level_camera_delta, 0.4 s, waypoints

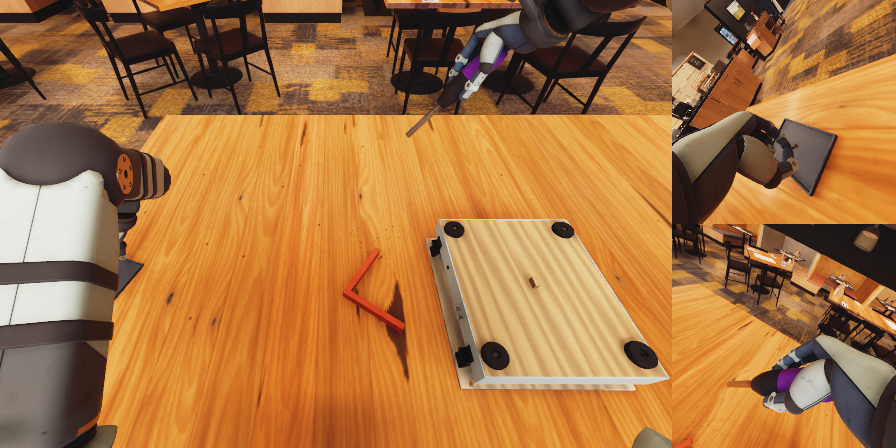R 190 215 467, -43 90 -2, -1 1 100, 24, tips 6 11 104, 17 48 106, 4 47 106, -11 40 102. L -459 523 322, -8 100 -2, 66 7 75, 0, tips 15 -33 90, 17 -44 92, 6 -37 57, -8 -35 51. Base. Head 0 50. Camera 555, 0 77 64, 100 0 0

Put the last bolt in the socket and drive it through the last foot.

R500499499500500500485t504525496i499487495m500490495r500500500 L507474500512524510500t500498499i500502499m500500500r500500500 B500500500
